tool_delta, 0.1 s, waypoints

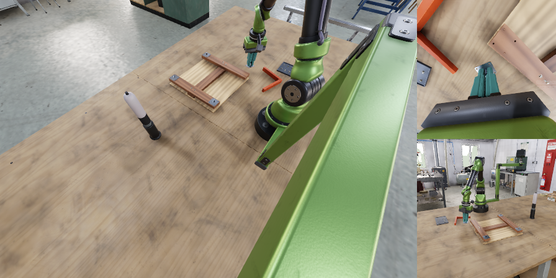R 222 468 712, 5 100 7, -99 6 -16, 7. Camera 527, 0 88 47, 100 0 0

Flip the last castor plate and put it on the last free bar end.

R509506494494502464493
